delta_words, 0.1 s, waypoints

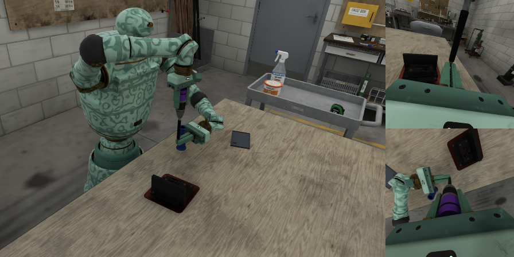R -5 472 988, 0 100 0, -65 0 -76, 35. L 1 645 994, -73 9 -67, -68 0 74, 3. Base. Camera 784, 4 50 86, 100 -9 0

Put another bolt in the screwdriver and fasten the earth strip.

R right 0 ccw 1 close 10 L right 2 up 2 away 1 tipaway 4 tipright 5 close 2 B500501500
